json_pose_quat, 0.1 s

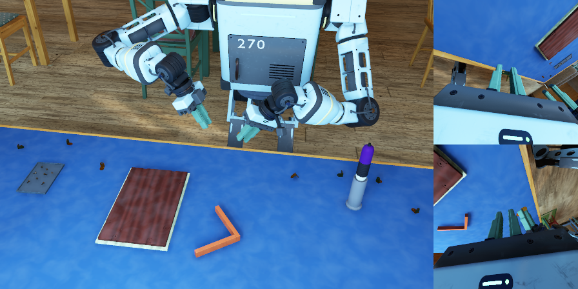R 375 -162 170, 1 49 -87, -95 29 15, 13. L 348 -42 108, -1 -56 -83, 47 -73 49, 18. Base. Camera 1452 56 878, -80 -14 -59, -17 99 0
{"right": {"position": [0.375, -0.162, 0.170], "rotation": [0.152, -0.561, 0.788, 0.205], "gripper": 0.013}, "left": {"position": [0.348, -0.042, 0.108], "rotation": [0.283, 0.928, 0.230, -0.074], "gripper": 0.018}, "base": [0.000, 0.000, 0.000]}

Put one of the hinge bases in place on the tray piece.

{"right": {"position": [0.367, -0.139, 0.176], "rotation": [0.225, -0.620, 0.709, 0.250]}, "left": {"position": [0.350, -0.049, 0.115], "rotation": [0.292, 0.850, 0.414, -0.145], "gripper": 0.000}}
